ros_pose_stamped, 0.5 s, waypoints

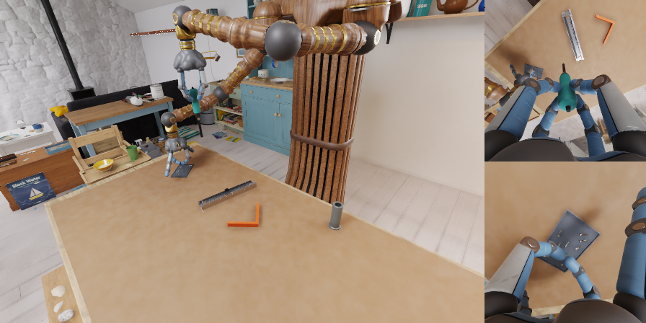R 589 -518 51, -2 5 -100, 46 -89 -6, 4, tips 0 -12 162, 146 0 158, 0 12 163, -146 0 157. L 606 -217 504, 2 -1 -100, -19 98 -2, 29, tips 0 24 178, 21 -4 177, -6 -24 178, -28 4 179. Base. Camera 1161 658 737, -59 -65 -49, -71 70 -7
right_pose: {position: {x: 0.5886, y: -0.5182, z: 0.0511}, orientation: {x: -0.971, y: -0.236, z: 0.005, w: 0.028}}
right_gripper: {position: 0.0039}
right_thumb: {thumb_x: 0.0000, thumb_y: -0.0119, thumb_z: 0.1624}
right_index: {index_x: 0.1458, index_y: -0.0004, index_z: 0.1578}
right_middle: {middle_x: -0.0002, middle_y: 0.0116, middle_z: 0.1628}
right_ring: {ring_x: -0.1461, ring_y: 0.0000, ring_z: 0.1574}
left_pose: {position: {x: 0.6055, y: -0.2166, z: 0.5036}, orientation: {x: -0.095, y: 0.995, z: -0.007, w: 0.012}}
left_gripper: {position: 0.0288}
left_thumb: {thumb_x: 0.0000, thumb_y: 0.0245, thumb_z: 0.1780}
left_index: {index_x: 0.0208, index_y: -0.0039, index_z: 0.1771}
left_middle: {middle_x: -0.0065, middle_y: -0.0240, middle_z: 0.1779}
left_ring: {ring_x: -0.0278, ring_y: 0.0042, ring_z: 0.1789}
base: {forward: 0.0000, left: 0.0000, turn_left: 0.000}

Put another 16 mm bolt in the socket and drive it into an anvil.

right_pose: {position: {x: 0.5893, y: -0.5176, z: 0.0129}, orientation: {x: -0.971, y: -0.236, z: 0.006, w: 0.028}}
right_gripper: {position: 0.0043}
right_thumb: {thumb_x: 0.0000, thumb_y: -0.0121, thumb_z: 0.1626}
right_index: {index_x: 0.1462, index_y: -0.0004, index_z: 0.1576}
right_middle: {middle_x: -0.0002, middle_y: 0.0120, middle_z: 0.1631}
right_ring: {ring_x: -0.1464, ring_y: 0.0000, ring_z: 0.1571}
left_pose: {position: {x: 0.6056, y: -0.2160, z: 0.5043}, orientation: {x: -0.095, y: 0.995, z: -0.007, w: 0.012}}
left_gripper: {position: 0.0133}
left_thumb: {thumb_x: -0.0020, thumb_y: -0.0065, thumb_z: 0.1581}
left_index: {index_x: -0.0153, index_y: 0.0007, index_z: 0.1511}
left_middle: {middle_x: 0.0002, middle_y: 0.0212, middle_z: 0.1427}
left_ring: {ring_x: 0.0139, ring_y: -0.0015, ring_z: 0.1508}
base: {forward: 0.0003, left: 0.0001, turn_left: 0.000}
